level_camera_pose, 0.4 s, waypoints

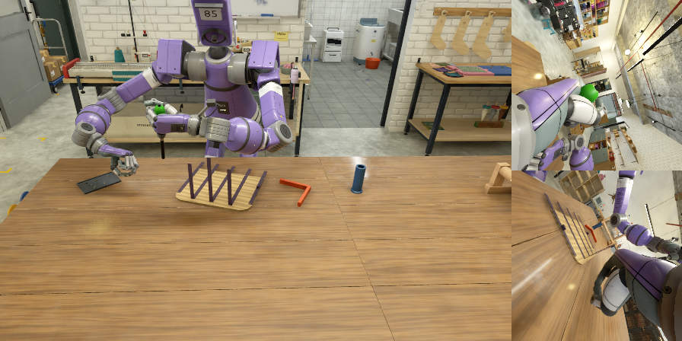R -456 687 1116, 30 85 -44, 95 -27 13, 0, tips 17 39 106, 19 51 108, 7 45 64, -10 43 56. L -316 368 1018, -73 -33 60, 66 -13 74, 0, tips 35 -64 103, 20 -38 68, 5 -37 67, -9 -34 61. Base. Camera 1547, 1 50 86, 100 -2 0
R386672529530585456595473513000t500500500i500500500m500500500r500500500 L421592504427467560566487574000t500500500i500500500m500500500r500500500 B500500500

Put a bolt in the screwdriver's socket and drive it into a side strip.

R401660528532573440595479525000t501504499i501496497 L410593507437460566576487564000t499498499i501491490m501493492r500490492
